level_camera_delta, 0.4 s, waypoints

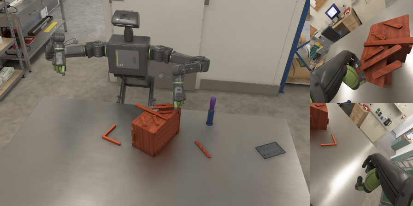R -546 1012 1644, 0 100 0, 13 0 -99, 19, tips 17 23 106, 17 70 108, 6 44 74, -10 40 66, -22 39 60. L 133 1134 1468, -6 100 -1, -8 0 100, 5, tips 17 -33 106, 18 -60 107, 7 -45 63, -10 -43 56, -22 -42 51. Base. Camera 2090, 1 60 80, 100 -1 0

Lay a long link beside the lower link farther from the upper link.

R500500500500500500501t500500500m500500500r500500500l500500499 L500510500500500500495t500494497i501506497m500501501r500501500l500500500 B500500500
